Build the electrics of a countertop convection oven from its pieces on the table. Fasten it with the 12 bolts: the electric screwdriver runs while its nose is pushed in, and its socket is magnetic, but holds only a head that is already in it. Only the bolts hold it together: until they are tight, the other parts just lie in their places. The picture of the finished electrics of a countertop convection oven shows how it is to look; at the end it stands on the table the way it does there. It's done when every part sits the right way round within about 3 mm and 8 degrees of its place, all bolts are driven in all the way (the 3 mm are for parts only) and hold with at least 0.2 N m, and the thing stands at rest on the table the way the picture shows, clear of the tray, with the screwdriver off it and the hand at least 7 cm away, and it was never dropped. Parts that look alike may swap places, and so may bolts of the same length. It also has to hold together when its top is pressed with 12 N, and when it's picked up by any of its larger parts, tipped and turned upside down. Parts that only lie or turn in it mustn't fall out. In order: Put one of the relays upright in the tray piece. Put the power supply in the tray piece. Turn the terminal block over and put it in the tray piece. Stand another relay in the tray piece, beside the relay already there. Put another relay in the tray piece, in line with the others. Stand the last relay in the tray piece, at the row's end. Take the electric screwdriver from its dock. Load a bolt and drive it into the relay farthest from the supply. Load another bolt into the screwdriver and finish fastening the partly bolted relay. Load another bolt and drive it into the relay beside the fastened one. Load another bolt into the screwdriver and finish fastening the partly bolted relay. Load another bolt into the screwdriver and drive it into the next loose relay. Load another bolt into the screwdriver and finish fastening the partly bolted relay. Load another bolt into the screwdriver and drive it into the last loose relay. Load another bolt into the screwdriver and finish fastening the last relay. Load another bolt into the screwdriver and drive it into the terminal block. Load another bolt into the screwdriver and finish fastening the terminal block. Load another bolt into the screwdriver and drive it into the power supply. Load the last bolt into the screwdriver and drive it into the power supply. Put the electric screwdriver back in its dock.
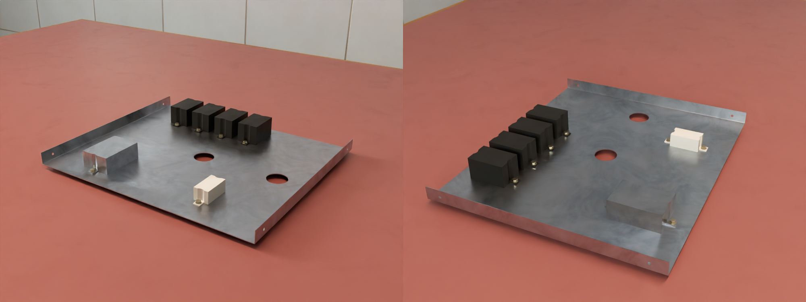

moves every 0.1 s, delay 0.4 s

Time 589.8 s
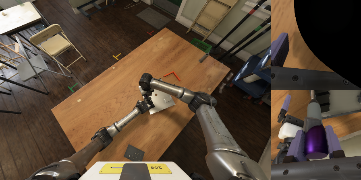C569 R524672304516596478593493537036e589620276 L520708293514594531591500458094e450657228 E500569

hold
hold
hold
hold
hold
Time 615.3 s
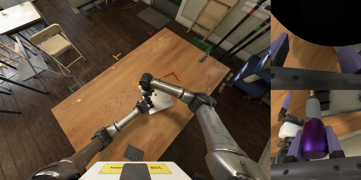C569 R525672304515596475593495537036e589621275 L520708293514594531591500458094e450657228 E500569

Le484494523
Le481492530
Le483490530
Le485488531
Le487486531
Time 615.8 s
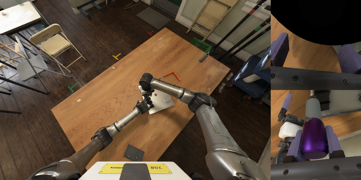C569 R525672303515596476593495537036e589621275 L521708293514594531591500458094e447656233 E500569

R500501500 L500500500500500500460e489485530
L499500498500501500460e491489521
L498500495501502499460
L496500489502503498500
L495499484504504497460
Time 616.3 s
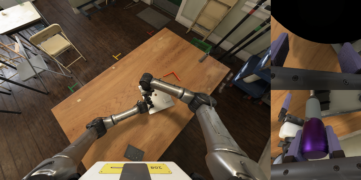C569 R525672304515596475593495537036e589621275 L520708293514594531591500458094e439650248 E500569

L496500480505505497460
L499501479506506497460
R500502500 L506501478506506497460e494503491
R500501500 L513501479504505498460
L521501481503504498460
